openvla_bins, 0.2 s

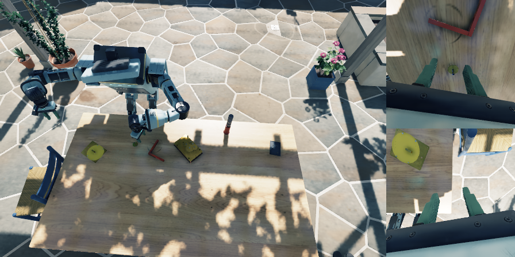R -922 -74 1369, -1 61 79, -99 13 -11, 47. L -359 62 1443, 1 50 87, -38 80 -46, 52. Base. Camera 2187, 0 -50 -86

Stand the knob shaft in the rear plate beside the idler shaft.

128 128 128 128 128 128 109 106 126 126 127 151 171 122 128 128 128
